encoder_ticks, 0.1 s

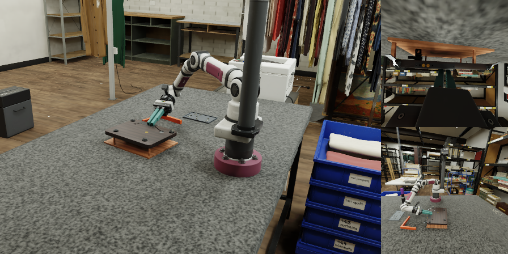R joints 37 76 61 6 122 -6, 403 -81 69, -2 94 -34, -100 0 5, 6. Camera -286 1144 587, 36 -86 -36, -92 -40 4
2471,2909,2742,2119,3439,1975,6

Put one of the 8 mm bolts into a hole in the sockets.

2471,2909,2742,2119,3438,1975,3
